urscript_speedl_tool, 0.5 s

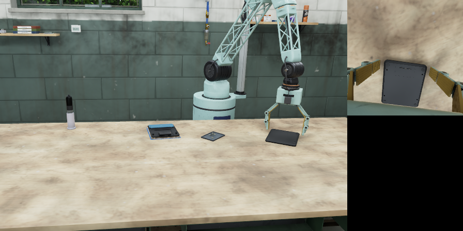R 616 562 1573, 0 100 0, 89 0 -45, 170. Base. Camera 580, 0 29 96, 100 -2 0

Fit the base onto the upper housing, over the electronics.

speedl(in_tool([-0.094, 0.002, -0.043, 0.00, 0.00, 0.00]), a=5)
rq_move(8)
set_base([0.000, 0.000, 0.000])
